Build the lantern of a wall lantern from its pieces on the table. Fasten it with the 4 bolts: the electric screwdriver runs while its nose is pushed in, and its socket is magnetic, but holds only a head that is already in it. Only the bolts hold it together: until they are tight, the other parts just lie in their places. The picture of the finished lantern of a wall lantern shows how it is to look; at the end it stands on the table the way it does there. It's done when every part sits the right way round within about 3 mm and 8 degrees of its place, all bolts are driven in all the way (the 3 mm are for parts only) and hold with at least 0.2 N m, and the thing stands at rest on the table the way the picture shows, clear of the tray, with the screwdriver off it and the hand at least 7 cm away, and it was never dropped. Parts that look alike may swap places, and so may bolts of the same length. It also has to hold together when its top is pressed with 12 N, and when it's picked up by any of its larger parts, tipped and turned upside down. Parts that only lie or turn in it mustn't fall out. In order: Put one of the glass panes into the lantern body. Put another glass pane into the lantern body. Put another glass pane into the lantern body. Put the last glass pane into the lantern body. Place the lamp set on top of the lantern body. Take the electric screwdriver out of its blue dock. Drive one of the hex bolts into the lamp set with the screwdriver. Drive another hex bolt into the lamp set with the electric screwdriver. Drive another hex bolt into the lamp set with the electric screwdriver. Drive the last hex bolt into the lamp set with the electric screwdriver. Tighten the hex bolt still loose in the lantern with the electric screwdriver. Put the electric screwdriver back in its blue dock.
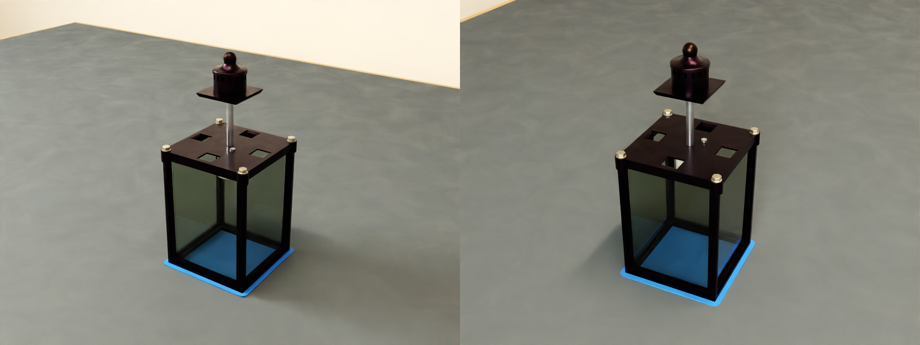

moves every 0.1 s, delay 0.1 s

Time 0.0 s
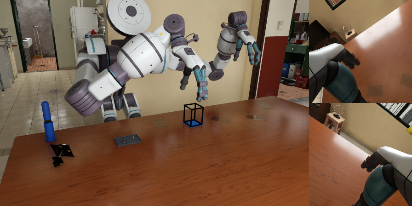C520 R537563459500600500540500408119t521487652i530630654m506630655e432572464 L627552577500600500461500592119t521513652i530370654m506370654e610586671

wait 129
R500497500 L500497500
R500492500 L500493500
R500486501e500487503 L500487501
R500481501e499482505 L500482501e499485497
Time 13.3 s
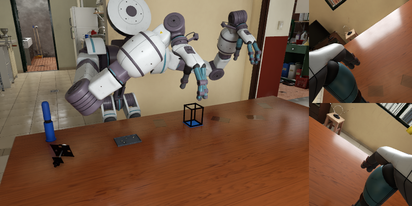C520 R537561459500600500539500408119t521487652i530630654m506630655e433571464 L627550577500600500461500592119t521513652i530370654m506370654e611585671

R500475501e499477506 L499476501e499480497
R499473501e500476506 L499473500e499477497
R500469500499500500500e500472506 L500469500e500471499
R500466500e501469507 L500466500500500500500e499468499
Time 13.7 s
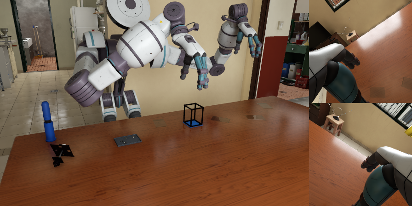C520 R536550459500600500540500408119t521487652i530630654m506630655e433562466 L627540577500600500461500592119t521513652i530370654m506370654e611577670

R500463500e501466508 L500463500e498465499
R500460500e501464509 L500461500e497463499
R500458500e500462511 L500459500e496461499
R500458500e500462513 L500459500499500499500e494462498
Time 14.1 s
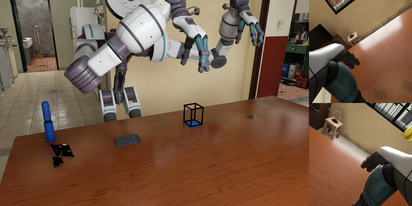C520 R537535459500600499540499408119t521487652i530630654m506630655e434549467 L627525578500600500461500592119t521513652i530370654m506370654e612562670

R500459500e500463516 L500459500e492462498
R500461500e499465519 L500461501e490463498
R500463500e499468522 L500463501e489464498
R500466500e498471525 L500467500e487467498
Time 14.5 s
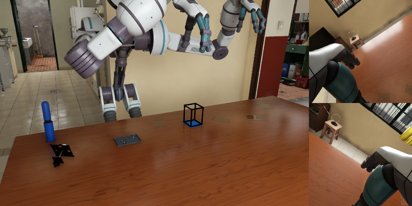C520 R537519459500600499540500408119t521487652i530630654m506630655e435534468 L627509578501600499461502592119t521513652i530370654m506370654e614547670

R500471501e498475528 L500471499e486470498
R500477500e499481531 L500476499e485475498
R500484500e499487533 L500482499e484480498
R500491499e500493533 L500489499501500501500e484486498
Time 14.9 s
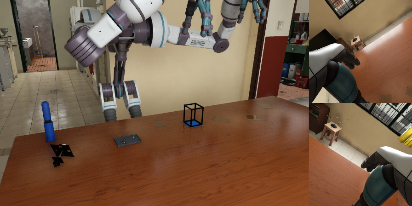C520 R537507459501600499540499408119t521487652i530630654m506630655e436524470 L627498578501600499461502592119t521513652i530370654m506370654e614534670

Re501500533 L501495499e485492497
R500502499e502504530 L501500498e486497496
R500505499501500501500e502506528 L501502499501500500500e487501496
Re501499525 Le488498497
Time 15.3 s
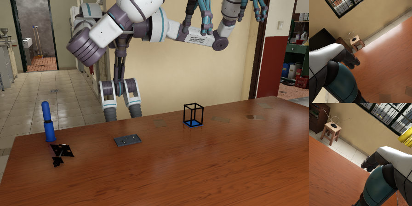C520 R537507459500600500540500408119t521487652i530630654m506630655e437524474 L627496577500600500461500592119t521513652i530370654m506370654e613531670

Re498498519 Le490500498
L499501500
hold
hold
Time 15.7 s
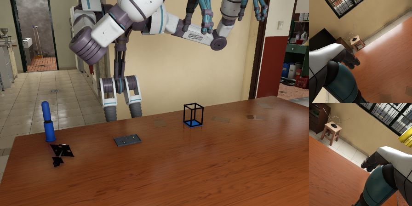C520 R537506459500600500540500408119t521487652i530630654m506630655e437524479 L627496577500600500461500592119t521513652i530370654m506370654e610530670

hold
hold
hold
hold
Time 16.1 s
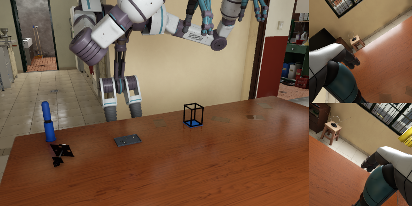C520 R537507459500600500540500408119t521487652i530630654m506630655e437524479 L627496577500600500461500592119t521513652i530370654m506370654e610531670

hold
hold
hold
hold
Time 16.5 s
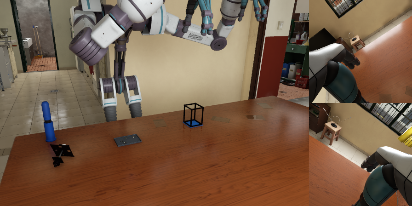C520 R537507459500600500540500408119t521487652i530630654m506630655e437524479 L627496577500600500461500592119t521513652i530370654m506370654e610531670

hold
hold
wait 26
B498503500
B496507500
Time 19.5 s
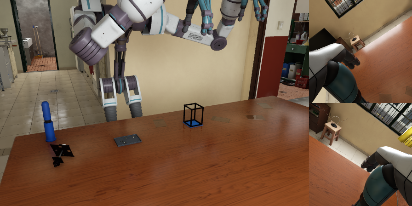C520 R537507459500600500540500408119t521487652i530630654m506630655e437524479 L627496577500600500461500592119t521513652i530370654m506370654e610530670

B493512500
B490517500
B488522500
B486526500
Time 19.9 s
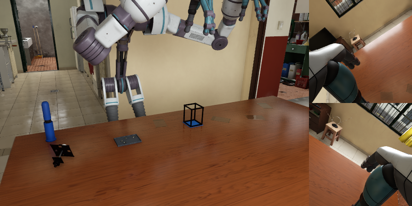C520 R540507463500600500540500408119t521487652i530630654m506630655e440524483 L630496582500600500461500592119t521513652i530370654m506370654e613530674

B483529499
B481532499
B480535499
B479537500
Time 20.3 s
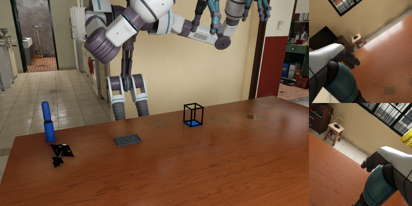C520 R548507474500600500540500408119t521487652i530630654m506630655e447524494 L639496592500600500461500592119t521513652i530370654m506370654e621530684

B477539500
B477540500
B477541500
B477541499
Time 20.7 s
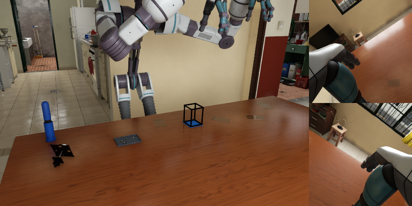C520 R559507489500600500540500408119t521487652i530630654m506630655e458524508 L650496607500600500461500592119t521513652i530370654m506370654e632530698

B476541499
B477540499
B478538500
B480535500
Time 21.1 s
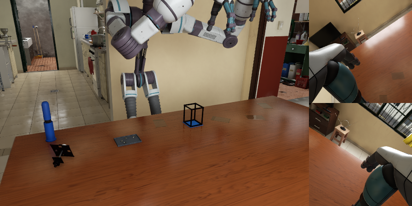C520 R569507502500600500539500408119t521487652i530630654m506630655e469524523 L660496620500600500461500592119t521513652i530370654m506370654e643530713

B481533500
B483530500
B485526500
B488522500
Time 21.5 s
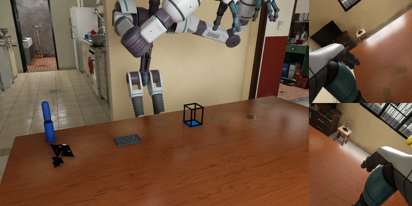C520 R579507516500600500539500408119t521487652i530630654m506630655e479524535 L670496634500600500461500592119t521513652i530370654m506370654e653531725

B490517499
B493513499
B495508500
hold
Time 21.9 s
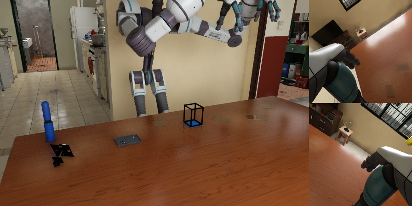C520 R584507522500600500539500408119t521487652i530630654m506630655e483524542 L675496640500600500461500592119t521513652i530370654m506370654e658531731

hold
hold
hold
hold
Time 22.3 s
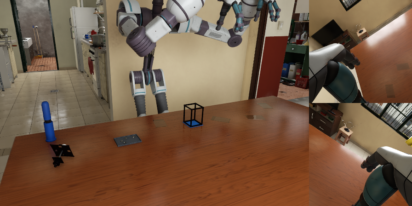C520 R584507522500600500539500408119t521487652i530630654m506630655e484524543 L675496640500600500461500592119t521513652i530370654m506370654e658531732

hold
hold
hold
hold
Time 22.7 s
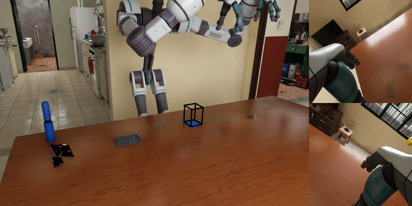C520 R584507522500600500539500408119t521487652i530630654m506630655e484524543 L675496640500600500461500592119t521513652i530370654m506370654e659530732

hold
hold
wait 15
Li498500500m500512500
Li495500500m500542491
